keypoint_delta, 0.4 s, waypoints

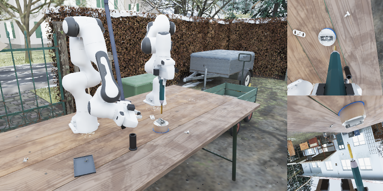R -28 454 1080, 90 29 33, -26 -26 93, 17. L 109 290 1188, -1 100 -1, 41 -1 -91, 28. Camera 1387, 0 30 95, 100 0 0

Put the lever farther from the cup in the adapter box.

R423467443488533495506508485 L542546535490501527512500476
